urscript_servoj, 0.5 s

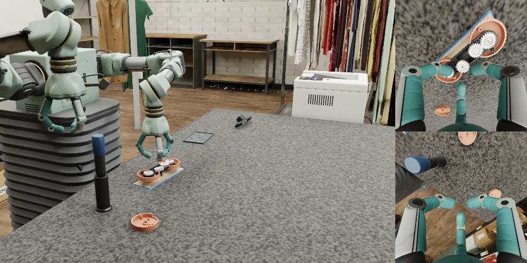R joints 131 63 -115 92 -117 127 -118, 450 -437 270, 0 0 -100, 17 -99 0, 25, tips 0 -21 133, 18 10 133, -18 10 132. L joints 95 1 -101 85 -114 95 124, 482 -73 77, 2 0 -100, 33 94 1, 37, tips 0 27 134, 22 -13 132, -23 -13 133. Torso joints 266. Base. Camera 1103 -1154 555, -38 88 -30, 92 40 0
servoj([2.2862, 1.1034, -2.0089, 1.6069, -2.0438, 2.2094, -2.0599]) # right
rq_move(210) # right
set_thumb([0.000, -0.021, 0.133]) # right
set_index([0.018, 0.010, 0.133]) # right
set_middle([-0.018, 0.010, 0.132]) # right
servoj([1.6647, 0.0261, -1.7570, 1.4760, -1.9875, 1.6642, 2.1626]) # left
rq_move(189) # left
set_thumb([0.000, 0.027, 0.134]) # left
set_index([0.022, -0.013, 0.132]) # left
set_middle([-0.023, -0.013, 0.133]) # left
set_torso([0.266])
set_base([0.000, 0.000, 0.0000])

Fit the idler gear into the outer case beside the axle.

set_thumb([0.000, -0.020, 0.133]) # right
servoj([1.6507, 0.0314, -1.7768, 1.4943, -2.0234, 1.6109, 2.1019]) # left
rq_move(185) # left
set_thumb([0.000, 0.028, 0.132]) # left
set_index([0.023, -0.014, 0.132]) # left
set_middle([-0.024, -0.014, 0.133]) # left
